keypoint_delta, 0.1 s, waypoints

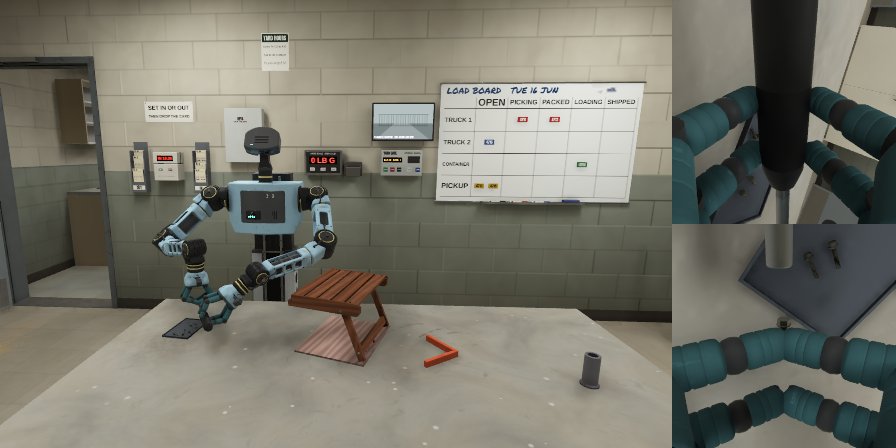R -514 565 1410, 0 100 0, -90 0 -44, 0, tips 19 -4 108, 19 5 108, -19 6 109, -19 -6 109. L -436 547 1262, -74 58 -35, -52 -82 -25, 22, tips 19 19 130, 19 -19 130, -19 -19 130, -19 19 130. Base. Camera 625, 0 18 98, 100 0 0

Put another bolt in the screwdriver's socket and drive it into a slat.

R500500500500500500500500500t500501500i500497498m500496497r500504497 L496503508507512504492488496t500478491i499536478m499537478r499464478 B500499500
